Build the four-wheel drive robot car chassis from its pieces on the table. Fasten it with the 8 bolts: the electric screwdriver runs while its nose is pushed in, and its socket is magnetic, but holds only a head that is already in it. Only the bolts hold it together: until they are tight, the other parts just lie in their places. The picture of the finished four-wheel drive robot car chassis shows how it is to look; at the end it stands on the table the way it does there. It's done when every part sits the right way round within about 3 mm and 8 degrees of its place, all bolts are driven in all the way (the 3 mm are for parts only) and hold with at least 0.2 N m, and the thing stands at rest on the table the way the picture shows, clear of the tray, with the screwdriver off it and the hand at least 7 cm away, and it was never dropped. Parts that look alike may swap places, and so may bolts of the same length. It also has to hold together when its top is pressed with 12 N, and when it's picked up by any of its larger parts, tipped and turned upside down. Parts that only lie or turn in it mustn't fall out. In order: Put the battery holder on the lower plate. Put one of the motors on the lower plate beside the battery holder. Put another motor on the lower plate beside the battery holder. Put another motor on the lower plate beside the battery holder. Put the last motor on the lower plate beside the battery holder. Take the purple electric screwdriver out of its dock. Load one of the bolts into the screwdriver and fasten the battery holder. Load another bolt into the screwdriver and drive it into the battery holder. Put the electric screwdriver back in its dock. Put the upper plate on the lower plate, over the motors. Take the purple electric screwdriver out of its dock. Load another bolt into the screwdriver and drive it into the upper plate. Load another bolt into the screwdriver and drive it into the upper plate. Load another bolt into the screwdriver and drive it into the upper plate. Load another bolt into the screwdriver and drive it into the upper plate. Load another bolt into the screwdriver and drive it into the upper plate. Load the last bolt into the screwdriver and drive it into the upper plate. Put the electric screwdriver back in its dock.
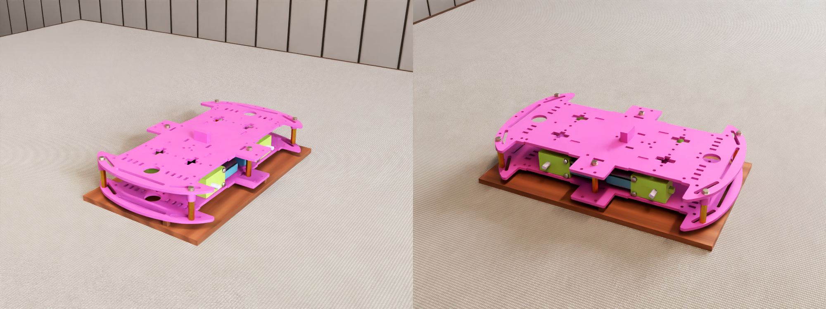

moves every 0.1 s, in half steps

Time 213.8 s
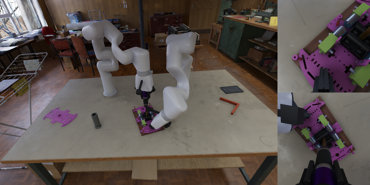C533 R498632437501600499407501537031e427541512 L505670411449581530552501586000e553563480

hold
hold
R498510502
hold
hold
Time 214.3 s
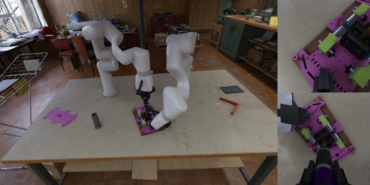C533 R498632437501600499407501536031e427541512 L505670411449581530552501586000e553563480

hold
R498510500
hold
Re510500507
hold
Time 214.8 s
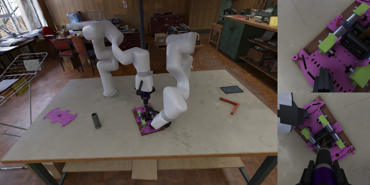C533 R498632437501600499407501537031e428541513 L505670411449581530552501586000e553563480

hold
hold
hold
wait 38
L500504500
L500506500
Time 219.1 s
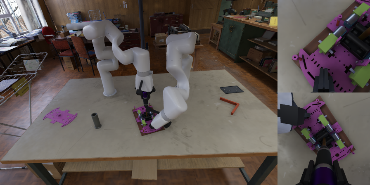C533 R498632437501600499407501537031e428541513 L505670411449581530552501586000e553563480

L500508500
R498508500 L500506498
R498500500 L500506500
R498492500
R496484500
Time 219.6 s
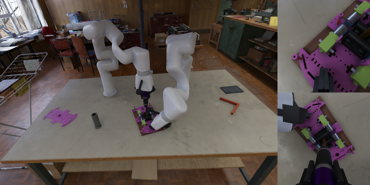C533 R498632437501600499407501537031e428541514 L505671411449581530552501586000e553563480

R496472500
R498452500
R500442502 L500502502
R502432502 L500482502
R500430502 L500458502
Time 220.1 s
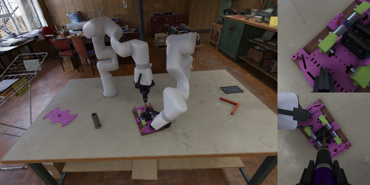C533 R498620438501600498407502537031e427540518 L505670411449581530552500586000e553563480

R498444504 L500430498
R500460502 L510424503502496498509
R500480502 L539440520506486496500
R504492498502500498500 L569466538507476492500
R515498483501500492500 L585492551511468487500
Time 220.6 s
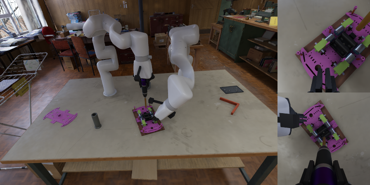C533 R498611438502600499407502537031e427540519 L513655415449582527543497590009e560553489

R530496466503500482500 L588498554511466487500
R543496455504500474500 L592506552511466487500
R551498447506500468500 L591508550511468487500
R553502444506500466500 L587508550511468487500
R554500440504500464500 L594508552511466485500
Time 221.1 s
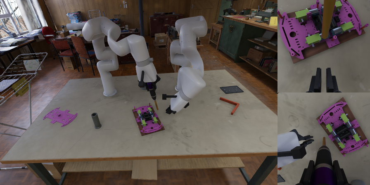C533 R509611427525597503410522537031e428543508 L537656428451585520512484598008e573543503

R554496442504500464500 L591506550509466485500
R553492444504500464500 L592506552509466485500
R543492453504500470500 L594506552511466487500
R532492468503500480500 L589506550511468487500
R521494483501500488500 L593506550511466485500e554496561
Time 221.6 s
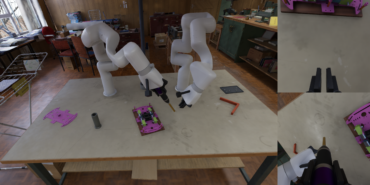C533 R521610414549587507418543538031e429548496 L561658442456589513478476594008e587539519

R508498495 L583506551511468485500
L585506551511466485500
L586506553511466487500
L586506553511466487500
L583508551511468485500
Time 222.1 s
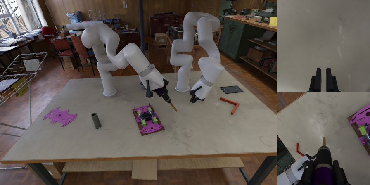C533 R522610413551586507419545538031e429548495 L584660456463592509447471580008e596540536

L587506550511468485500
L593504550511466485500
L599504548511464485500
L595508546511468485500
L593508548511468487500
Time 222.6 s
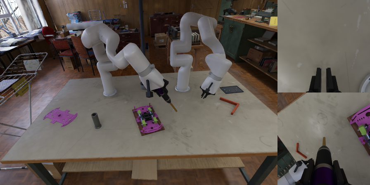C533 R522610413551586507419545538031e429548496 L608661469472596507423473557008e593542545

L594508552513466485500
L594504554513466485500
L592504556511466485500
L596504554511466485500
L595504550511466485500
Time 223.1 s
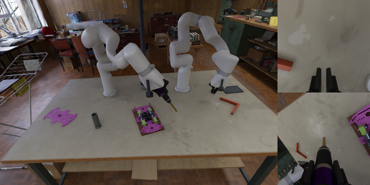C533 R522610413551586507419545538031e429548496 L632663483480598509406479527008e589541544

L595504548511466485500
L595506546511466485500
L597508546513466487500
L597506546511466487500
L593506548511468485500
